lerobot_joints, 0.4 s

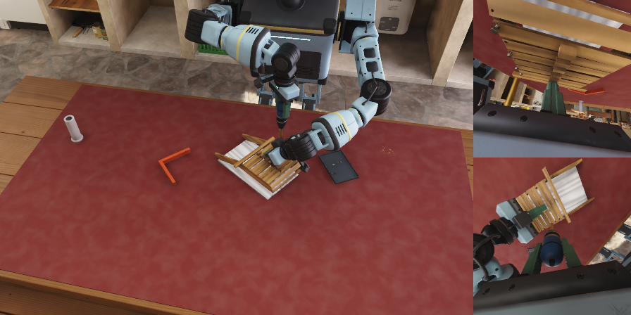R joints 142 6 -101 85 -65 85 -54, 474 34 281, 0 0 -100, -77 -64 0, 36. L joints 107 18 -92 65 -51 74 -87, 529 -1 117, -41 -59 -70, 83 -56 -1, 0. Torso joints 399. Base. Camera 1561 153 1241, -65 -17 -74, -22 97 -3
{"right_j1.pos": 141.7, "right_j2.pos": 5.7, "right_j3.pos": -100.5, "right_j4.pos": 84.7, "right_j5.pos": -65.1, "right_j6.pos": 85.0, "right_j7.pos": -54.0, "right_grip.pos": 33, "left_j1.pos": 107.1, "left_j2.pos": 17.8, "left_j3.pos": -92.0, "left_j4.pos": 64.8, "left_j5.pos": -51.1, "left_j6.pos": 74.2, "left_j7.pos": -86.6, "left_grip.pos": 0, "t1.pos": 399.4, "forward.pos": 0.0, "left.pos": 0.0, "turn_left.pos": 0.0}

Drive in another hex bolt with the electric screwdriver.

{"right_j1.pos": 143.1, "right_j2.pos": 5.7, "right_j3.pos": -101.1, "right_j4.pos": 84.7, "right_j5.pos": -63.7, "right_j6.pos": 84.7, "right_j7.pos": -54.4, "right_grip.pos": 24, "left_j1.pos": 108.1, "left_j2.pos": 17.7, "left_j3.pos": -93.4, "left_j4.pos": 64.8, "left_j5.pos": -49.8, "left_j6.pos": 73.7, "left_j7.pos": -87.0, "left_grip.pos": 0, "t1.pos": 398.5, "forward.pos": 0.0, "left.pos": 0.0, "turn_left.pos": 0.0}
